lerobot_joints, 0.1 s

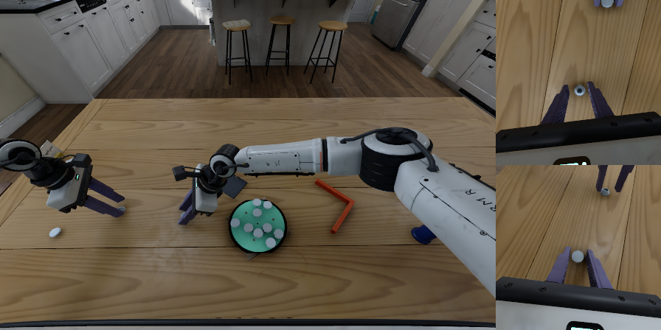R joints 75 1 -104 76 -82 42 -33, 399 192 18, -11 56 -82, 98 18 0, 35. L joints 81 78 -104 98 -82 59 -54, 421 394 29, 8 -24 -97, -94 -34 0, 42. Torso joints 343. Base. Head 0 50. Camera 147 0 548, 64 0 -77, 0 -100 0
{"right_j1.pos": 75.0, "right_j2.pos": 1.2, "right_j3.pos": -104.1, "right_j4.pos": 75.6, "right_j5.pos": -82.4, "right_j6.pos": 41.6, "right_j7.pos": -33.0, "right_grip.pos": 28, "left_j1.pos": 81.4, "left_j2.pos": 77.8, "left_j3.pos": -103.6, "left_j4.pos": 98.3, "left_j5.pos": -82.2, "left_j6.pos": 59.4, "left_j7.pos": -54.0, "left_grip.pos": 33, "t1.pos": 343.4, "forward.pos": 0.0, "left.pos": 0.0, "turn_left.pos": 0.0, "pan.pos": 0.0, "tilt.pos": 50.0}

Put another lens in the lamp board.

{"right_j1.pos": 75.0, "right_j2.pos": 1.1, "right_j3.pos": -104.1, "right_j4.pos": 75.6, "right_j5.pos": -82.4, "right_j6.pos": 41.6, "right_j7.pos": -33.0, "right_grip.pos": 24, "left_j1.pos": 81.4, "left_j2.pos": 77.8, "left_j3.pos": -103.6, "left_j4.pos": 98.3, "left_j5.pos": -82.2, "left_j6.pos": 59.4, "left_j7.pos": -54.0, "left_grip.pos": 33, "t1.pos": 343.4, "forward.pos": 0.1, "left.pos": 0.0, "turn_left.pos": 0.0, "pan.pos": -0.1, "tilt.pos": 50.0}
